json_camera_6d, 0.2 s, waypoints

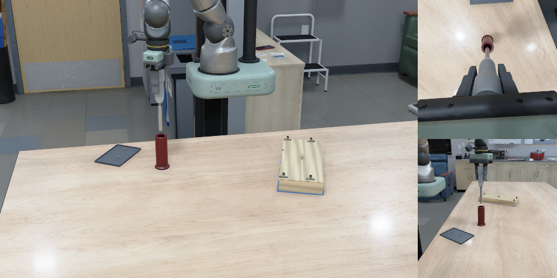R -152 -157 1646, -1 92 40, 34 -37 87, 35. Base. Camera 771, 0 -92 -39
{"arm": {"position": [-0.152, -0.157, 1.646], "rotation": [-0.942, -0.140, 0.305, 0.335, -0.372, 0.866], "gripper": 0.035}, "base": [0.000, 0.000, 0.000]}

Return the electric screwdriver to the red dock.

{"arm": {"position": [-0.152, -0.144, 1.651], "rotation": [-0.942, -0.140, 0.305, 0.335, -0.372, 0.866], "gripper": 0.001}, "base": [0.000, 0.000, 0.000]}
